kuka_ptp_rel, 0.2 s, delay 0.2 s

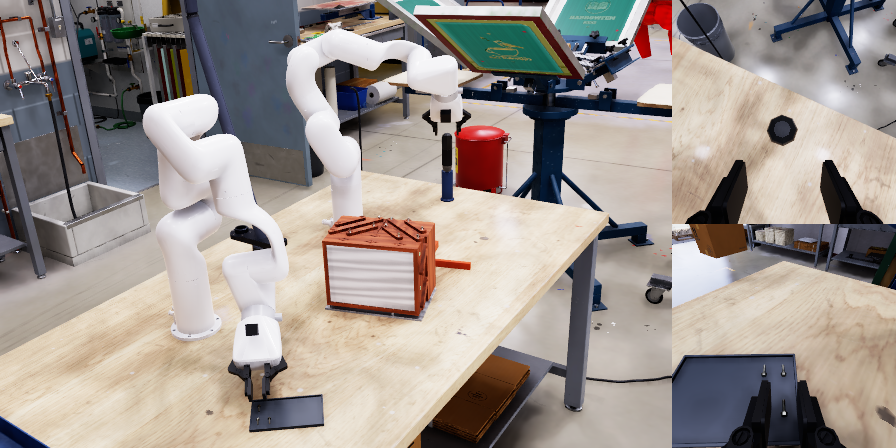R joints 8 8 -10 162 -126 55 172, 407 -477 45, 55 -69 -47, -79 -62 0, 22. L joints -31 -29 -19 142 -43 61 -93, 219 688 270, -22 45 -87, 90 44 0, 62. Camera 1299 -1315 907, -57 73 -39, 80 59 -7

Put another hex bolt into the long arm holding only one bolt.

R: PTP_REL {A1 0.49, A2 1.59, A3 0.63, A4 -1.23, A5 3.17, A6 0.46, A7 0.12}
R: GRIP(10.9)
